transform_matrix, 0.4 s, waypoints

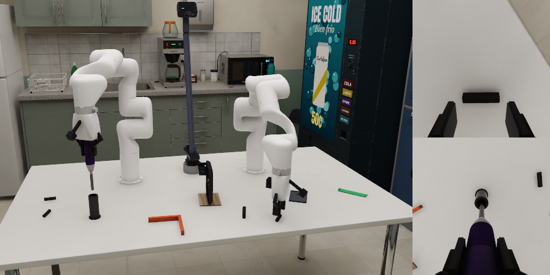R 432 -495 293, 0 1 -100, -55 -83 -1, 35. L 613 240 55, 0 0 -100, 77 -64 0, 56. Camera 1999 -380 785, -94 21 -28, 22 98 0
right matrix: 0.833 -0.553 0.002 0.432 -0.553 -0.833 0.008 -0.495 -0.002 -0.007 -1.000 0.293; gripper: 0.035
left matrix: 0.636 0.772 0.002 0.613 0.772 -0.636 0.001 0.240 0.002 0.001 -1.000 0.055; gripper: 0.056

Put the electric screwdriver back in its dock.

right matrix: 0.833 -0.553 0.002 0.434 -0.553 -0.833 0.008 -0.495 -0.003 -0.007 -1.000 0.238; gripper: 0.000
